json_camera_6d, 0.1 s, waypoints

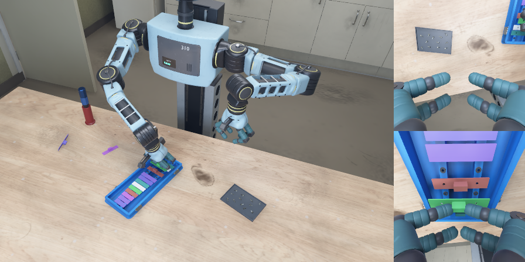R -139 127 1271, 18 52 84, -80 -41 43, 13, tips 19 -15 108, 19 14 108, -19 9 106, -19 -10 106. L 125 30 1103, -3 74 67, -82 -41 41, 23, tips 19 20 109, 19 -20 109, -19 -20 109, -19 20 109. Base. Camera 987, 3 -74 -67
{"right": {"position": [-0.139, 0.127, 1.271], "rotation": [-0.566, 0.750, -0.343, -0.805, -0.410, 0.429], "gripper": 0.013, "thumb": [0.019, -0.015, 0.108], "index": [0.019, 0.014, 0.108], "middle": [-0.019, 0.009, 0.106], "ring": [-0.019, -0.010, 0.106]}, "left": {"position": [0.125, 0.030, 1.103], "rotation": [-0.577, 0.534, -0.618, -0.816, -0.405, 0.412], "gripper": 0.023, "thumb": [0.019, 0.020, 0.109], "index": [0.019, -0.020, 0.109], "middle": [-0.019, -0.020, 0.109], "ring": [-0.019, 0.020, 0.109]}, "base": [0.000, 0.000, 0.000]}

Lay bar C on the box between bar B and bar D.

{"right": {"position": [-0.142, 0.133, 1.277], "rotation": [-0.565, 0.751, -0.343, -0.805, -0.410, 0.429], "gripper": 0.000, "thumb": [0.019, -0.012, 0.106], "index": [0.019, 0.008, 0.105], "middle": [-0.019, 0.009, 0.106], "ring": [-0.019, -0.010, 0.106]}, "left": {"position": [0.125, 0.030, 1.103], "rotation": [-0.577, 0.534, -0.618, -0.816, -0.404, 0.413], "gripper": 0.022, "thumb": [0.019, 0.019, 0.109], "index": [0.019, -0.019, 0.109], "middle": [-0.019, -0.020, 0.109], "ring": [-0.019, 0.019, 0.109]}, "base": [0.000, 0.000, 0.000]}
